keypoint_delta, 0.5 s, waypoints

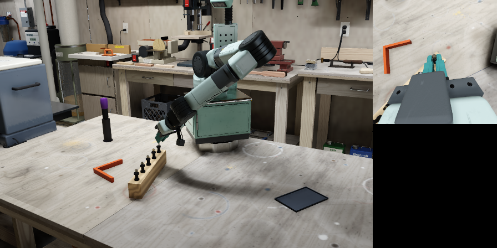R -121 506 1388, -44 69 58, 77 -3 63, 11. Camera 627, -1 31 95, 100 3 0

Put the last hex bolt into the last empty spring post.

R497501500507499506491500492
